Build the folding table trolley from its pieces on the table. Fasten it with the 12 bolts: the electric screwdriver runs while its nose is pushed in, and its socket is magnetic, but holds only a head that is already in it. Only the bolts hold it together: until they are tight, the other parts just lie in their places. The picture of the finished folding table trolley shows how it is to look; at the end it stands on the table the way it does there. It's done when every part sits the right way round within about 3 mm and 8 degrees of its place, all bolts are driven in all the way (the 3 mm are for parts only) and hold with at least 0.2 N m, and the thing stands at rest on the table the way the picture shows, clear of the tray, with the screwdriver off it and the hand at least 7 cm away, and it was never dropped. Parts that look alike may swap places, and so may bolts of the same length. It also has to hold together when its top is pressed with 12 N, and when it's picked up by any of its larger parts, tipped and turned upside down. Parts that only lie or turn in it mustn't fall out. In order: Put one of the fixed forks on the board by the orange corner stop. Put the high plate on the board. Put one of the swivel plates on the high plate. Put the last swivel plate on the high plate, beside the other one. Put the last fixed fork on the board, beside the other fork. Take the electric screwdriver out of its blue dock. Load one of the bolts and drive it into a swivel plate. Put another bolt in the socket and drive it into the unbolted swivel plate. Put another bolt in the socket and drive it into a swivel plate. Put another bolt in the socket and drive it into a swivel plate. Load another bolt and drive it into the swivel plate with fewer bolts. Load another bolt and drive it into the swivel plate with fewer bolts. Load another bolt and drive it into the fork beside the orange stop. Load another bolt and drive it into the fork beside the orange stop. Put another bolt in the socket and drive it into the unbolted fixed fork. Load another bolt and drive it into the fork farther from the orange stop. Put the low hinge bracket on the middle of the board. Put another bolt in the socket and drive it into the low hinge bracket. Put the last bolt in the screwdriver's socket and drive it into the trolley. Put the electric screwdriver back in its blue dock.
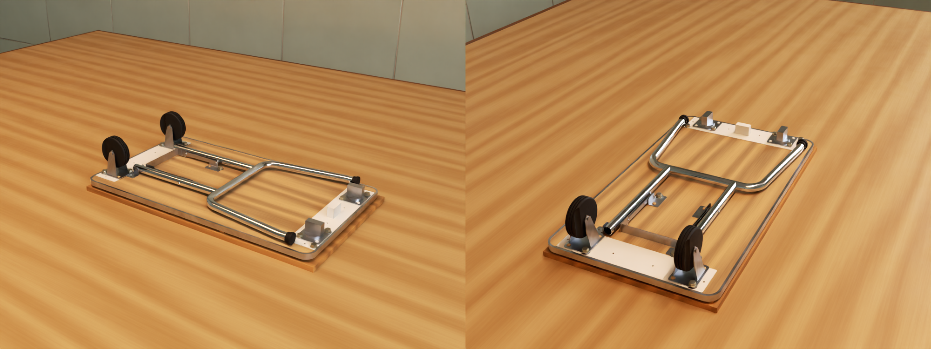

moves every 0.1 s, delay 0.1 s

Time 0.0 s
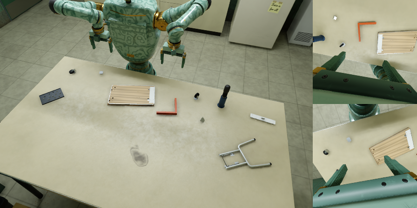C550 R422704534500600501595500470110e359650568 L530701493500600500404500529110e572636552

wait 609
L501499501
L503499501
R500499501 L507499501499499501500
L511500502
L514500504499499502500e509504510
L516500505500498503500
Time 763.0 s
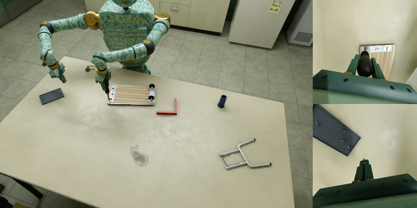C550 R351757517516599499510499600003e320696587 L428742488500600499529501596034e493689519

R523493513496483496500 L501505500
R523493513496482496500
R524493512496483495500
R524494510496483495500
R523495509496483496500
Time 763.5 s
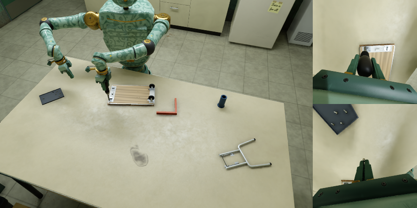C550 R364753525524597498477508597003e319693591 L428742488500600500529501596034e494689519

R523496509495483496500 L500505500
R523496510494483495500
R524495509494484495500
R526495509494484496500
R527496508494483496500
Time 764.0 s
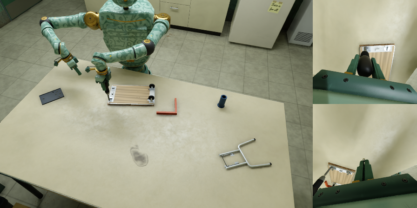C550 R377751530533595498449520584003e319692592 L428742488500600500529500596034e493689519

R526497507494483496500
R524497506493484496500
R524497506493484495500
R524497506493484495500
R524497504492484496500e501504491
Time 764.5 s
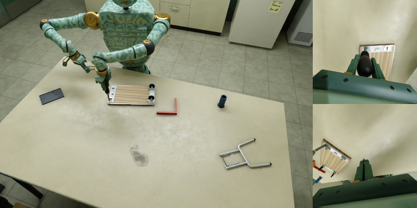C550 R391749535540591497428534561003e320695589 L428742488500600500529500596034e493689519

R525497504492484496500
R525497503492485496500
R525498503492485496500 L501504500
R525499502491485496500
R526499502491484496500
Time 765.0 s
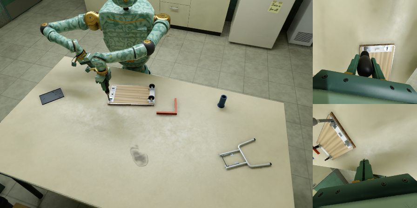C550 R404748537548588497417546531003e321699583 L428743488500600500529500596034e494690519

R526499501491484496500
R525500500490485496500
R525501500490486495500
R525501501490486495500
R525500500490486496500
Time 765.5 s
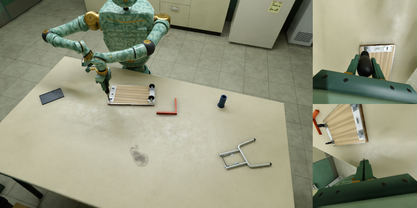C550 R417748537555583497417555498003e324706574 L428743488500600500529500596034e494690519

R525500499490486496500
R524501499489486496500
R525502498488486496500
R527502497489486496500
R526502495489487496500
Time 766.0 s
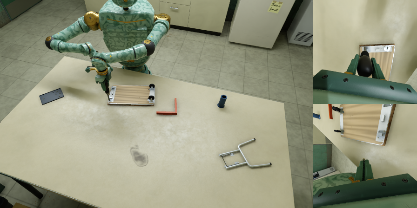C550 R431749537562578496426557465003e330714565 L428743488500600500529500596034e494690519

R525502495488487496500
R525503495487487496500
R526503494488487496500
R526503494488487496500
R526503495487487496500
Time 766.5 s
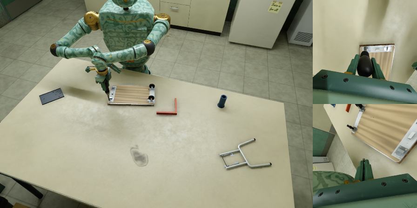C550 R445751534569572496443551436003e339721556 L428743488500600500529500596034e494690519

R526504493487488496500
R527506492487488497500
R527506490487488497500
R526505488487489496500
R525505486486489496500
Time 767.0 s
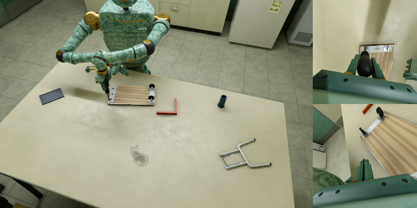C550 R460754530574567497464536414003e350727548 L428743488500600500529500596034e494690519

R526506484486489496500
R526508483486490496500
R526511483486490496500
R524512485487490496500
R522514487489492497500
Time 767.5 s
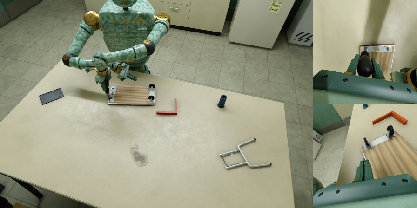C550 R474758522580560496486513402003e361730541 L428743488500600500529500596034e494690519

R519517490492495498500
R516520494496497499500
R512519497498499499500
R508516498
R504512499
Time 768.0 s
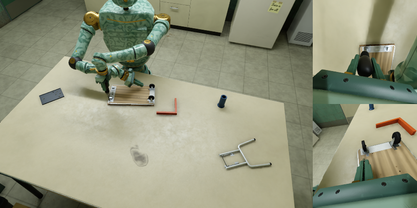C550 R484767517582557497496501400003e370735540 L428743488500600500529500596034e494690519

R502508500
R500505500
R500503500
hold
hold
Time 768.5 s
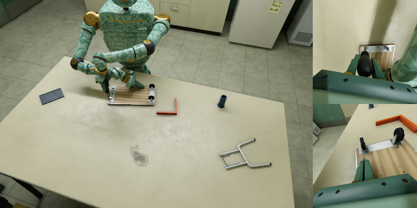C550 R485771517583556496495501400003e372737540 L428743488500600500529500596034e494690519

hold
hold
hold
hold
hold
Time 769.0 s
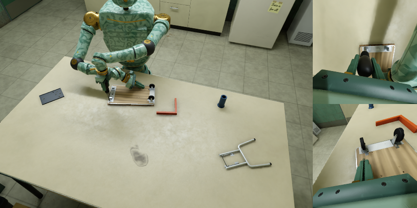C550 R485771517583556496495501400003e372737541 L428743488500600500529500596034e494690519

hold
hold
hold
hold
hold
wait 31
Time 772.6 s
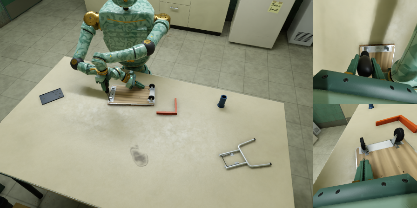C550 R485771517583556496495501400003e372737541 L428743488500600500529500596034e494690519

L501503500
L501501500
L501498500
L501495501
L502490501
L503480501500500500500
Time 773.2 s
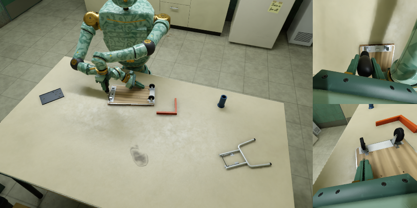C550 R485771517583556497495501400003e372737540 L428741488500600499529501596034e494689519

R500499500 L505470501501499501500
R499496500 L507465501502497503500
R496490498500501501500 L512460501502496505500
R490486496500502501500 L515457502502495507500
R483484493500504502500 L519457503503494507500
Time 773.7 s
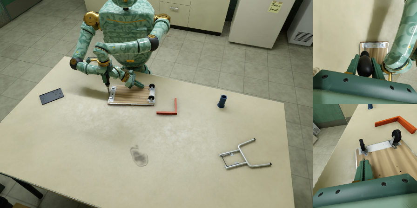C550 R484768516582557496494501400003e371736540 L432724488494600501525500597034e500680518

R475485489500506502500 L522458504504493508500
R467486487501507502500e474484506 L525461505505492509500
R461487485501508503500 L528465505506491511500
R460489484501509503500 L531473504506490511500
R462492483501509503500 L533481504507490512500
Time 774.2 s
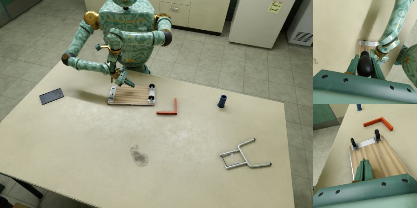C550 R467761509578560486481501402003e359728542 L445704491476597507511496599034e518671517

R465491484500507503500 L534492505508491512500
R470489486500506502500 L534502506509491512500
R480492491500504501500 L532512507509491511500
R489496495500503501500 L530521507509491511500
R495498498 L527529506508492510500
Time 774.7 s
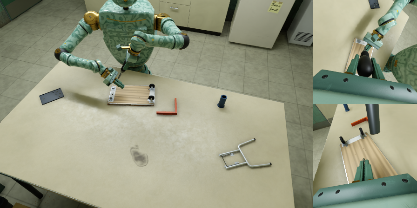C550 R452756502574563478470501404003e348722547 L462704493454588514495482598034e544679520

R499499500 L525533504507494508500
L521533503506495507500
L517530502505496506500e521522514
L511520502504497503500
L506510502502498502500
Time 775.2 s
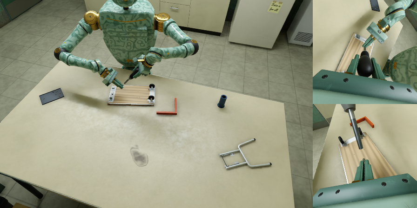C550 R451756502574564477469501405003e347722547 L474721495441579518489470595034e561695528

hold
L501500501
L500499501
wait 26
L498501501
L496504501
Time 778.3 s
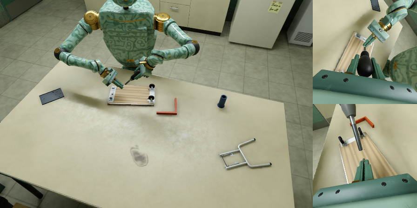C550 R451756502574564477469501405003e347722547 L475722495440578518488469594034e563697530

L494507502
L493508503
L494507503
L496505503
L497504502
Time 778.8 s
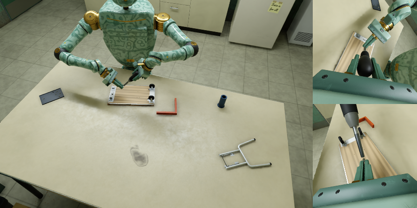C550 R451756502574564477469501405003e347722547 L472726496440578518488469594034e561699529

L497502501
L498502501
L498503502
L497503502
L497503502
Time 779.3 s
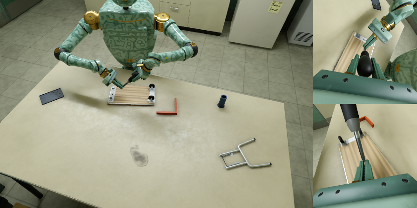C550 R451757502573564477469501405003e347722548 L470728496440578518488469594034e561700529

R501497500 L496504502
L496504502
L497503503
L497503503
L498503502
